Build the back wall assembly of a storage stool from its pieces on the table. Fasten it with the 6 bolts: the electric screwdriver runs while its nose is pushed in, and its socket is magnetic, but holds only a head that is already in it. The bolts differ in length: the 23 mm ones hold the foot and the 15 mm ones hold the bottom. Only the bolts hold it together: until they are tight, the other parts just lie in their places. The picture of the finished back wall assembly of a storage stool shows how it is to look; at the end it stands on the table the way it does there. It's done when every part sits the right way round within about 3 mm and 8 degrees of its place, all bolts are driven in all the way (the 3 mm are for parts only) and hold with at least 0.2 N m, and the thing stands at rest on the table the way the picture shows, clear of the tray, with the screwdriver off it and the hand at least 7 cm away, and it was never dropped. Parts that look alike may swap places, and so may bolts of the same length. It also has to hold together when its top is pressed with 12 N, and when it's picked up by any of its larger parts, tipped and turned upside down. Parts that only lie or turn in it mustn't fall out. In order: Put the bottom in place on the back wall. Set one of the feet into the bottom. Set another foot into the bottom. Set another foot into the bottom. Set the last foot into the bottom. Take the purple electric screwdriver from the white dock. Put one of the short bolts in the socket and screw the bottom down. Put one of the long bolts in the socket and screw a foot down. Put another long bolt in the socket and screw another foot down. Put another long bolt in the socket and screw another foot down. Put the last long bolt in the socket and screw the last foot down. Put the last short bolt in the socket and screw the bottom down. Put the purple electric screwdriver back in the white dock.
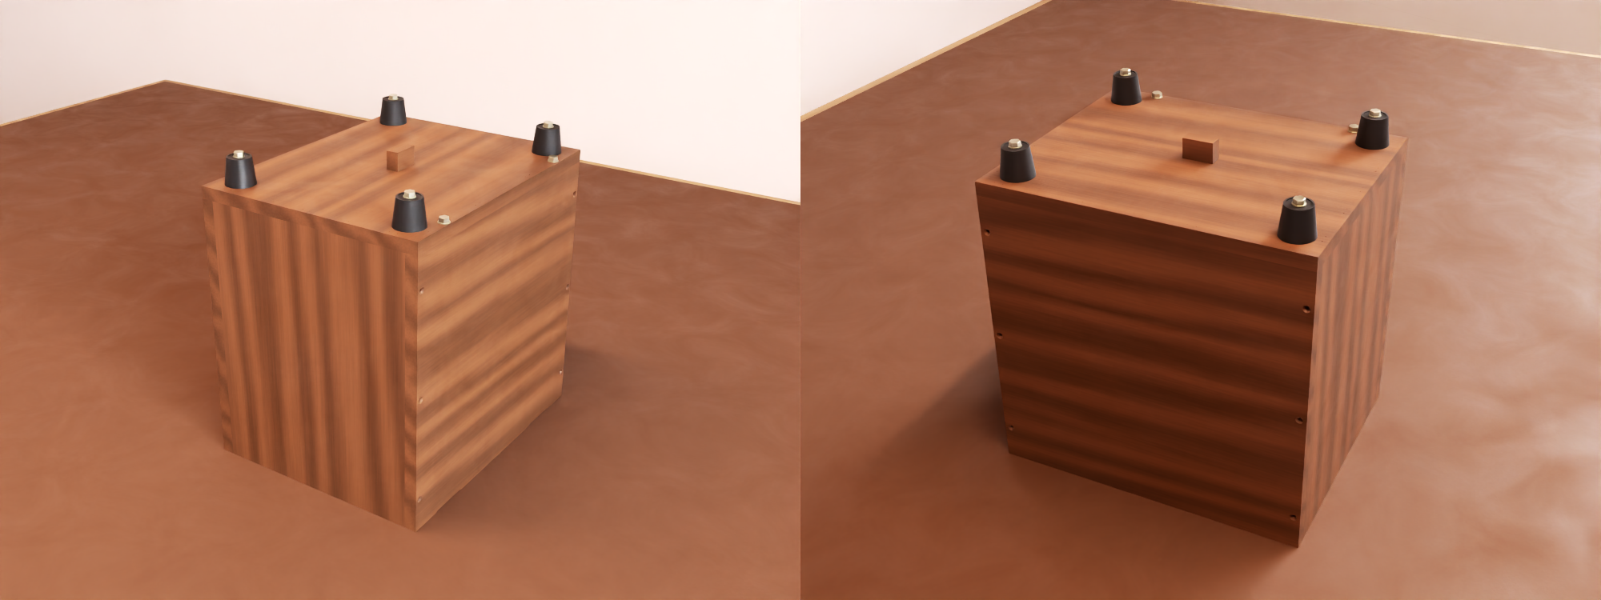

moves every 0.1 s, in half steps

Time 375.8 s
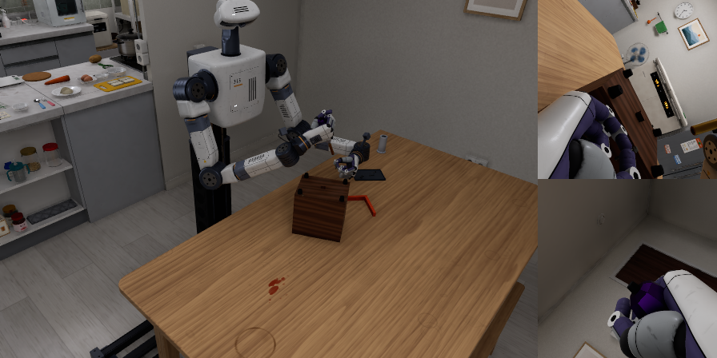C532 R559659618537454581581473448000t535566601i520537568m505536568r491531565l479530563e451725612 L570718621407488465468480592000t518459605i519447607m507455563r490457556l478459551e540722708

R513552520495482494500e513498504 L500500500
R513544516495486496500e509496491 L500500500501504502500
R511532512e505496488
R508520507497496499500 L498500501500502500500
R505512504e498498488
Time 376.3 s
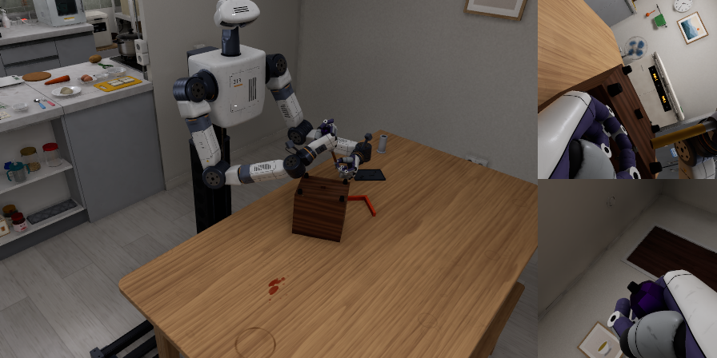C532 R561669621527455585585469457000t535565602i520537568m505536568r491531565l479530563e453724612 L570718621406487468471478593000t518459605i519447607m507455563r490457556l478459551e542721707

R502506504 L500500500
hold
R500500500
Rl499509482
hold
Rt498504498
Rr498512488
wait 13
Rt499505497r499512487l500509483
hold
L500496500499498503500
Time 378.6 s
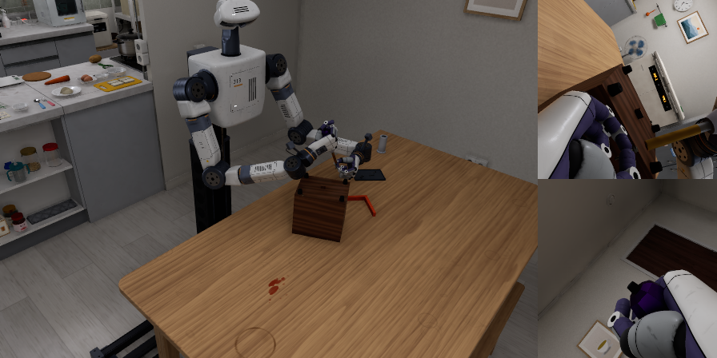C532 R561670621526455585585469457000t535565602i520537568m505536568r491531565l479530563e453724611 L570718621406487468471478593000t518459605i519447607m507455563r490457556l478459551e542721707

L500492500499496507500
L498490501498494510500
Ri502509488 L497490499
L497492499
Rl499509483 L498492501
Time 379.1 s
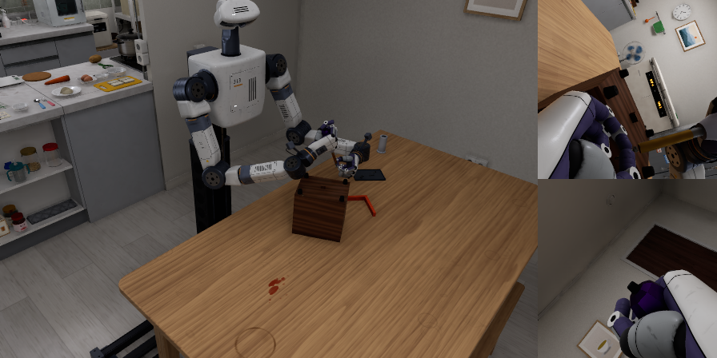C532 R561670622526455585585469457000t536565602i520537568m505536568r491531565l479530563e453724611 L570716621408482465469478593000t518459605i519447607m507455563r490457556l478459551e540722707

L497496499
L498498496
L498498496
L496496500
Rt498504497 L496498502
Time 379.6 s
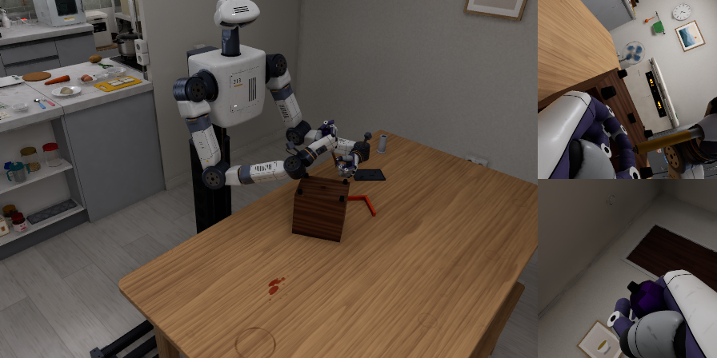C532 R561670621526455585585469457000t536565602i520537568m506536568r491531565l479530563e453724611 L570715620408482465469478593000t518459605i519447607m507455563r490457556l478459551e539722707

L497500499
L499500498501500497500
L497498499503502489500
Ri501509488 L498498501506504481500
L501496502508508473500
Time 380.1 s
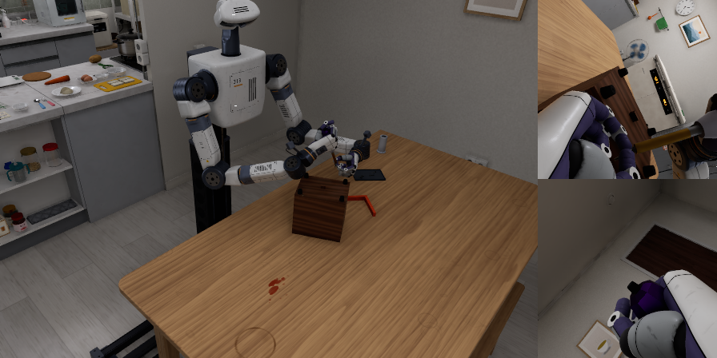C532 R561670621527455585585469457000t535565601i520537568m506536568r491531565l479530563e453724611 L569716620407489466469478592000t518459605i519447607m507455563r490457556l478459551e541722708

L503496501510508468500
L504494500513508464500
L503494501511508465500
L503494501511508469500
L500496500506504481500
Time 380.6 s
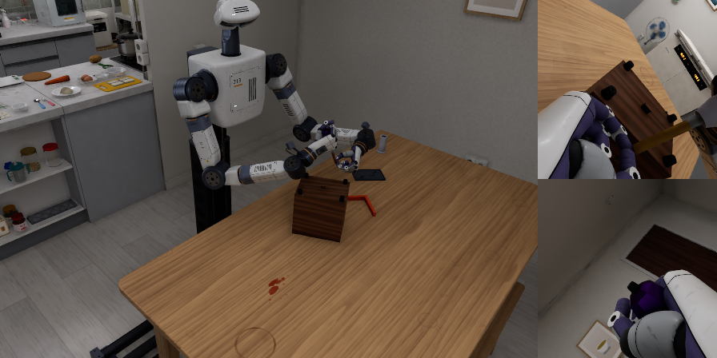C532 R561670622527455585585469457000t535565601i520537568m506536568r491531565l479530563e453724611 L570716621405518473469478593000t518459605i519447607m507455563r490457556l478459551e548718710

L500498500502500495500
L500500500498498505500i501503498
L501504502
L502508504498500505500
L503510505
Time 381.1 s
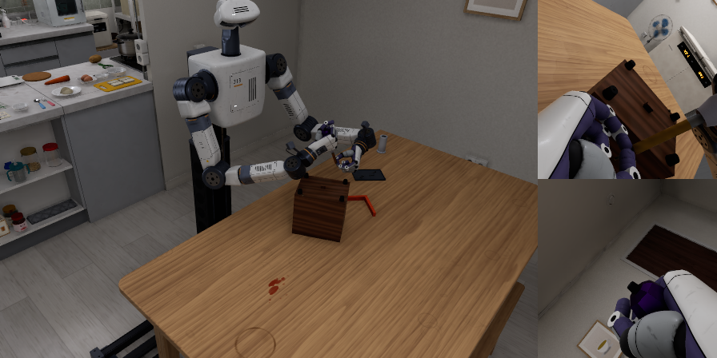C532 R562670622526455585585469457000t535565601i520537568m506536568r491531565l479530563e453724611 L571716621406519473469478592000t518459605i519447607m507455563r490457556l478459551e548718710

L502510504
L501506502
Ri501509489
hold
Rr498512487
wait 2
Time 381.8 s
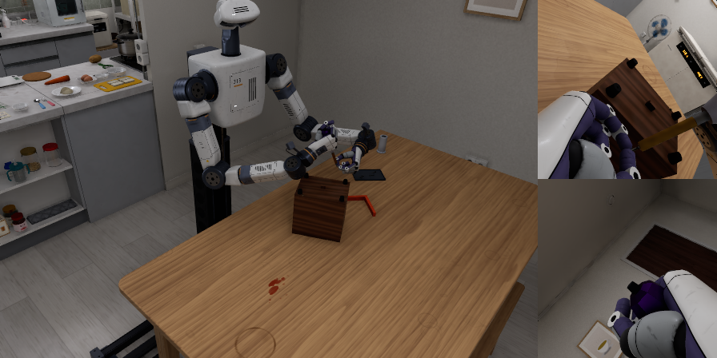C532 R561670621526455585585469457000t535565602i520537568m505536568r491531565l479530563e453724611 L571717621405518473469477592000t518459606i519446607m507455563r490457556l478459551e548718710

hold
hold
hold
Rt499504498
hold
hold
hold
hold
Rl500509482
hold
hold
hold
hold
Rr499512487
hold
Rm500510490
hold
Rl499509483
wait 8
Lt501495497i500503499
hold
hold
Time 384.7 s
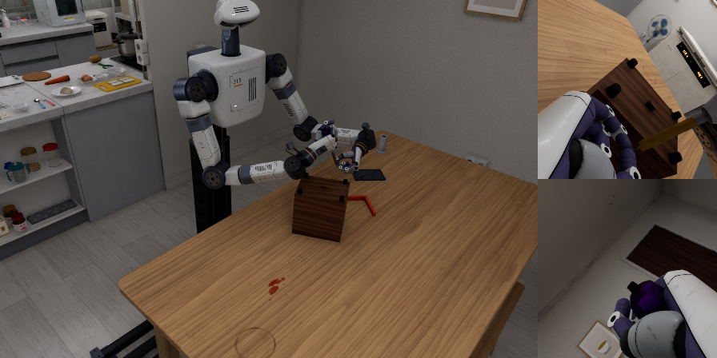C532 R561670621526455585585469457000t535565602i520537568m506536568r491531565l479530563e453724611 L571717621405518473469477592000t518459606i519446608m507455563r490457556l478459551e548718710

hold
hold
hold
Rt498504497
hold
hold
hold
hold
Rm499509489
hold
Rt499504498
hold
Rl500509483
hold
hold
Rm500510489
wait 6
Ri502509488
hold
Rm500510490r498512488
hold
Rl499509483
Lt500498499i500502500
Ri501509488 Lt500501500i500499500
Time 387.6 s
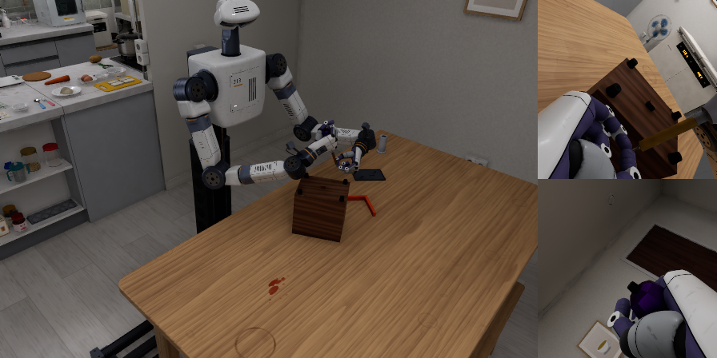C532 R561670621526455585585469457000t535565602i520537568m505536568r491531565l479530563e453724611 L571717621405518473469477592000t518460606i519446608m507455563r490457556l478459551e548718710

Lt500503500i500497500
Lt500505501i500495500
L500500500t500507500i499493500m500501503r500502502l500501502
Lt499506501m500500506r500503504l501503503
Lt499504500m500500506r500502506l500502505
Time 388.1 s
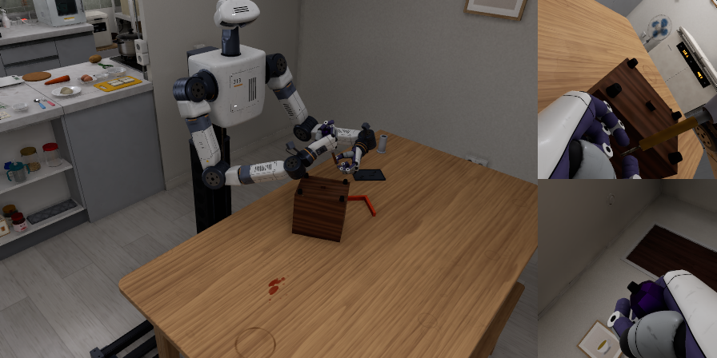C532 R561670621526455585585469457000t535565602i520537568m505536568r491531565l479530563e453724611 L571717621405518473469477592005t518467606i518439608m507456567r490459559l479461554e548718710

Lm500500506r500501505
Lm500501505l501500503
Rr499512487 Lr500500502l501500502
L501500502r500500502
L505500502m500500501r500500502l500500502
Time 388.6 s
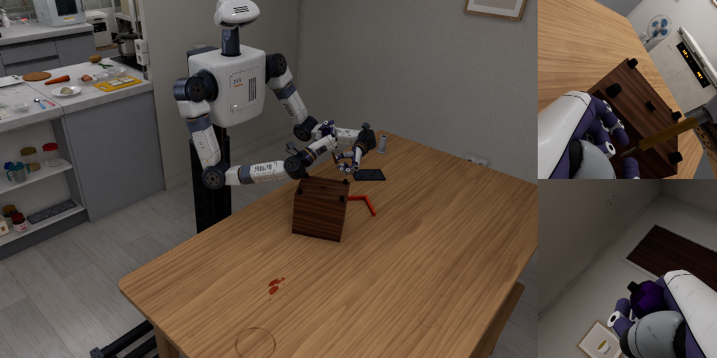C532 R561670621526455585585469457000t535565602i520537568m505536568r491531565l479530563e453724611 L571717621405518473469477593006t518468606i518438608m507457573r490460564l479461558e548718710

R500496500 L511500503r500500502
R500494500 L516502505t500499500
R496488497 L515500503501498493500
R490482494498498501500 L512496498500496487500
R480476483496496505500e482492453 L502490487501496477500
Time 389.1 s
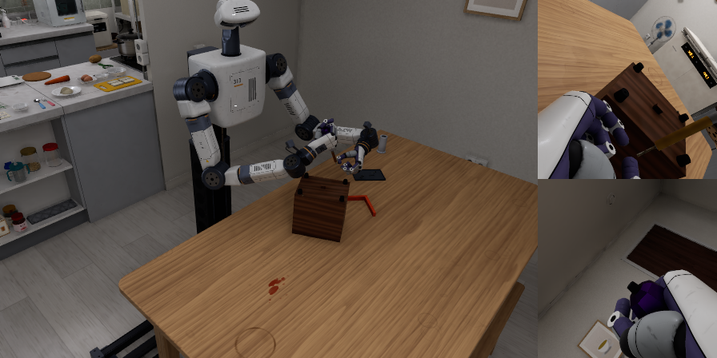C532 R561668621526455585585469457000t535565602i520537568m505536568r491531565l479530563e452724609 L574718622407522472467479592005t518467606i518438608m507457574r490460566l479461559e550717710

R469472471491494509500 L487486475504494469500
R455474453485490515500 L472482463506492461500
R441474443479486520500 L460478453505492454500
R433480436474482523500 L453474450508492451500
R428484432470480525500 L451474449509494448500
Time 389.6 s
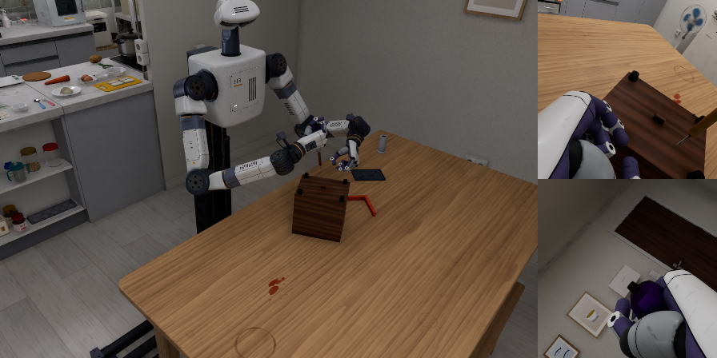C532 R547663608522473594593478472000t535565602i520537568m505536568r491531565l479530563e441716585 L567714611424557469455488589005t518467606i518438608m507457574r490460566l479461559e550717710

R434492433469482523500e442428393 L453476450510494450500
R441500438470484520500m500509489 L454476447511494452500
R453510453476486515500 L457480452511496456500
R465518467482490509500 L464482460510498463500
R478524480488494506500 L474488471508498473500
